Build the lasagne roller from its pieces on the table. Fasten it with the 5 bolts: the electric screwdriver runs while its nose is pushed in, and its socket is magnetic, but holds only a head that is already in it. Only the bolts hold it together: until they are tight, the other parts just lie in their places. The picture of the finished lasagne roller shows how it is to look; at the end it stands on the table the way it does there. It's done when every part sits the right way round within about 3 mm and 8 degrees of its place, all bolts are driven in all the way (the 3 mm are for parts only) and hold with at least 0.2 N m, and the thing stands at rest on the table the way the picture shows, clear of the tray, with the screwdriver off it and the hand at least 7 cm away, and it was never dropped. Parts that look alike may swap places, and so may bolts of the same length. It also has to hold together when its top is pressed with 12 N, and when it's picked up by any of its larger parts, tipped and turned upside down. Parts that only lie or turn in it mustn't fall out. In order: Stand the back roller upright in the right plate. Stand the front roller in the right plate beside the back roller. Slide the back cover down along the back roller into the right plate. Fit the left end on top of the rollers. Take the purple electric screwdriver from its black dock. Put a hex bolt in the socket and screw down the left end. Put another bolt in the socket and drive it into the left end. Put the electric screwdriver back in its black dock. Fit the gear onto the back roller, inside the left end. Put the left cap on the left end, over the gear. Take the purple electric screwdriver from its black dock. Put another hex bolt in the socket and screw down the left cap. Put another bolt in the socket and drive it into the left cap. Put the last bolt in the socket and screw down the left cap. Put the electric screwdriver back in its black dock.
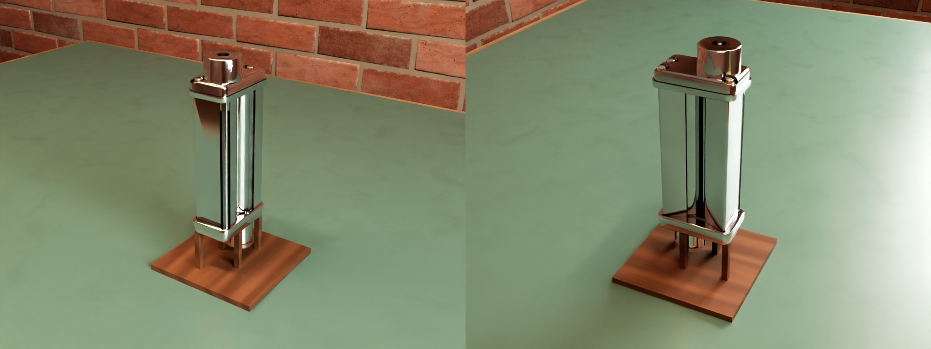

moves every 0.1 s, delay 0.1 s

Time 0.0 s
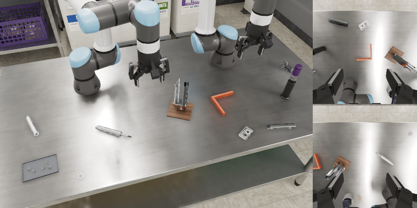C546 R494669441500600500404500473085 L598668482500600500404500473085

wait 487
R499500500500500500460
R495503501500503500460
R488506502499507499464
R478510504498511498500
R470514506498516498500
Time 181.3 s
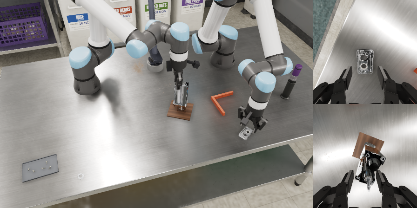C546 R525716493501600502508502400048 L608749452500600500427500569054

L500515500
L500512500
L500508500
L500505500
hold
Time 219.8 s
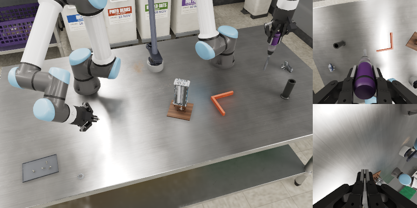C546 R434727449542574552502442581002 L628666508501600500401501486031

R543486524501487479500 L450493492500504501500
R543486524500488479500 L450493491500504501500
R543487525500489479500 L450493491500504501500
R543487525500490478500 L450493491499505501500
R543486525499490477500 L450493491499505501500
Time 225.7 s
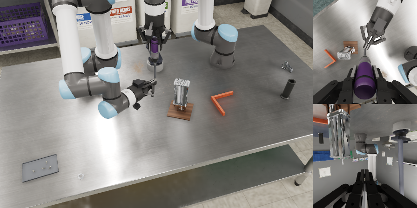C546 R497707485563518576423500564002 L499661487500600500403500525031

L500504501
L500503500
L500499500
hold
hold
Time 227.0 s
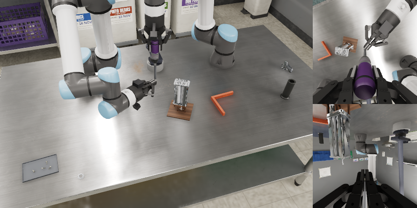C546 R497707485562518576423500563002 L499662488500600500400500499031

L501500500500468500500
L501500500500468500500
L500501501500468499500
L500501501500468499500
L500500501500468500500
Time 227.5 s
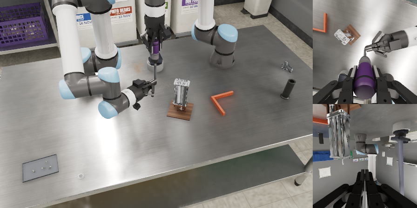C546 R497707485562518576423500563002 L499662488500600500419500441031

L500500500500469500500
L500500500500469499500
L500500501500470499500
L501500501500481500500
hold
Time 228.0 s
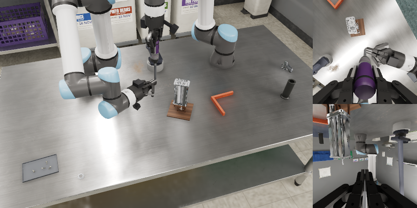C546 R497707485562518576423500563002 L499662488500600499464500407031

hold
hold
R500500500500500500514 L500500500
R500500500500500500506
hold
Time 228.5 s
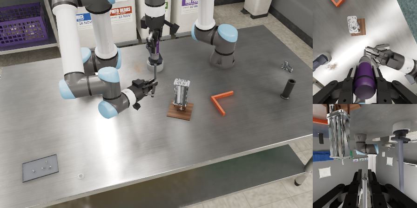C546 R497707485562518576423500563021 L499663488500600500465500406031

hold
hold
hold
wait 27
R498499497 L500497500
R495498494 L500494500
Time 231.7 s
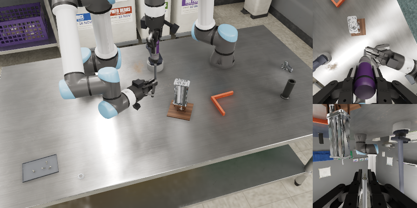C546 R497707485562518576423500563012 L499663488500600500465500406031

R491498490 L500490500500501500500
R488498486500500500496 L501487500500503500500
R482499482500500503500 L504486500500507499500
R476502478500501506500 L507489500500512499500
R470507476500502510500 L511493500500519500500
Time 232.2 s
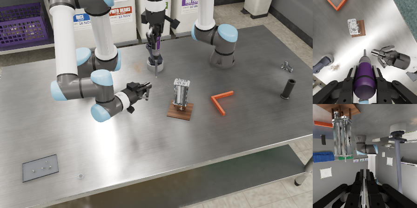C546 R490706478562520576423498564006 L501657488501600499458500409031

R465511475499503515500 L514498501500525500500
R461513475499504518500 L515500502500528500500
R459515475499505520500 L516501501500529499500
R458517475498505521500 L516502501500529499500
R457517474497506521500 L516502501500529500500
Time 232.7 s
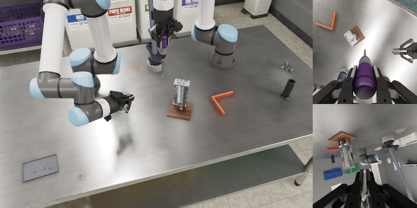C546 R469713464559539570432476570006 L508657488501600499420500440031

R457516474498507520500 L516502501500529500500
R457516474498508520500 L517501502500529499500
R458517475497508520500 L517501502500529499500
R458517475496509520500 L516501501500528500500
R458517475496510519500 L514503501500526500500
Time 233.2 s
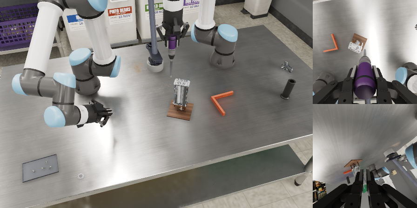C546 R446722450551561561456458579006 L518658489501600499400501491031

R457516475496511519500 L512505501499523500500
R457516474495511519500 L509508501500517499500
R457516474495511518500 L506511501500511499500
R457516474495512517500 L503513500500506500500
R457515473494513516500 L501512500
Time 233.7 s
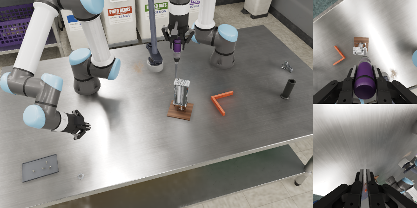C546 R422730436539580546488455588006 L523663490501600499403501524031

R457516473494514516500 L501509500
R457516474493514516500 L501505500
R456517474492514516500 L500502500
R457517474492514515500
R457517473492515514500
